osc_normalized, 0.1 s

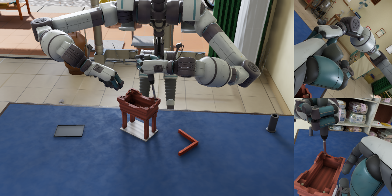R 637 -177 1037, -25 34 -91, 50 84 18, 2, tips 24 42 133, 27 74 135, 9 54 93. L 531 -71 1136, -79 -58 -19, -60 80 6, 0, tips 47 -80 126, 30 -52 80, 8 -50 80. Base. Camera 1868 71 1803, -83 -7 -55, -8 100 0

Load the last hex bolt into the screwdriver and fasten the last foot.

[0.000, 0.000, 0.000, 0.000, 0.000, 0.000, 0.97, 0.000, 0.000, 0.000, 0.000, 0.000, 0.000, 0.000, 0.000, 0.000, -0.006, -0.008, -0.004, 0.000, 0.000, 0.000, 1.00, 0.000, 0.000, 0.000, 0.000, 0.000, 0.000, 0.000, 0.000, 0.000, 0.000, 0.000, 0.000]
